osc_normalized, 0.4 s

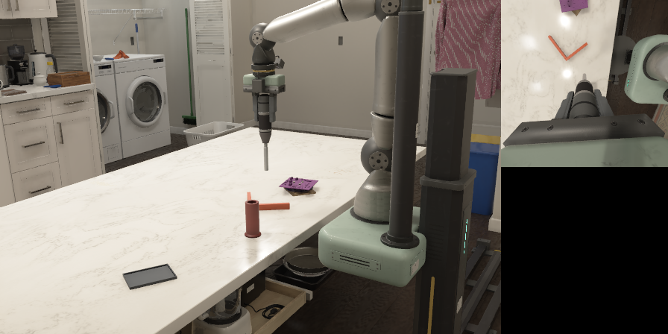R 379 50 317, 0 0 -100, -99 -13 0, 37. Base. Camera -463 1301 604, 56 -78 -28, -82 -58 -3

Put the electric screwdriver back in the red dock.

[-0.127, 0.523, -0.060, 0.000, 0.000, 0.000, 0.50, 0.000, 0.000, 0.000]
